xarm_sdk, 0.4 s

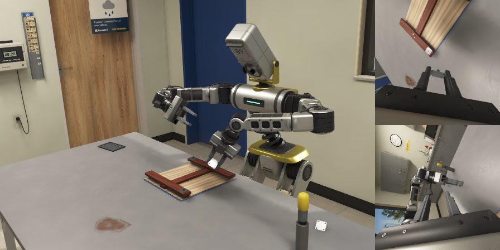R 433 -69 1095, -1 97 -25, 55 -20 -81, 35. L 452 76 943, 17 -49 -86, -30 80 -51, 33. Base. Camera 1451 1092 1529, -62 -73 -29, -75 66 -5
right.set_servo_cartesian([432.8, -68.6, 1094.6, -106.9, -31.9, 9.4])
right.set_gripper_position(268)
left.set_servo_cartesian([451.7, 75.9, 943.0, -149.1, -0.6, -159.8])
left.set_gripper_position(254)
base.move(0.0, 0.0, 0.0)

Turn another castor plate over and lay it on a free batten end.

right.set_servo_cartesian([436.1, -59.7, 1102.7, -103.7, -29.2, 6.8])
left.set_servo_cartesian([445.3, 36.8, 1020.7, -133.7, -23.2, -139.8])
left.set_gripper_position(174)
base.move(-0.1, 0.0, 0.0)
